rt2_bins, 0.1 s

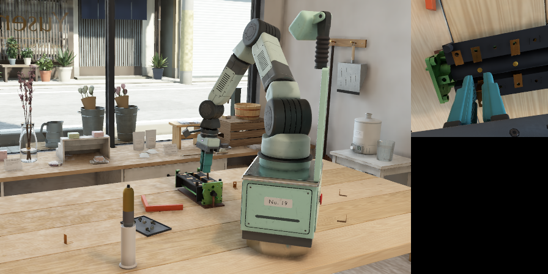R 322 -333 122, 6 5 -100, 66 -75 1, 13. Camera -153 1513 623, 25 -95 -20, -97 -26 3

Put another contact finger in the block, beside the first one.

0 123 133 127 131 123 128 225
